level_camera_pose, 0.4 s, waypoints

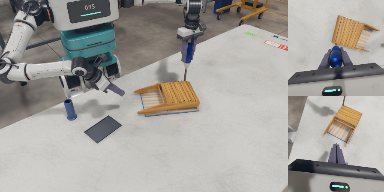R -112 686 865, 55 77 32, 50 0 -86, 2. L 219 602 1039, 0 100 -1, -84 0 -54, 37. Base. Camera 809, 0 63 77, 100 0 0
R472672466555577532550500414002 L555650510500600499416500446037 B500500500

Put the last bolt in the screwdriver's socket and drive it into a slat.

R472672466555577532550500414000 L555649510500600499419500442027
